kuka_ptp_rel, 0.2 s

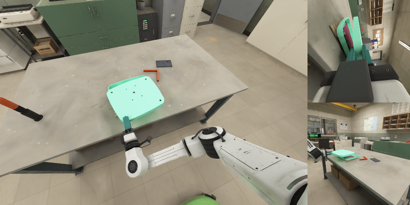R joints 32 37 -127 87 -59 -88 24, 780 229 863, 100 0 -1, 1 -1 100, 22. Torso joints 476. Base. Head -20 56. Camera 509 171 1385, 52 -19 -83, -34 -94 0

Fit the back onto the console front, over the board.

PTP_REL {A1 -2.35, A2 0.95, A3 3.55, A4 -4.32, A5 1.25, A6 3.63, A7 1.99}
GRIP(0.0)
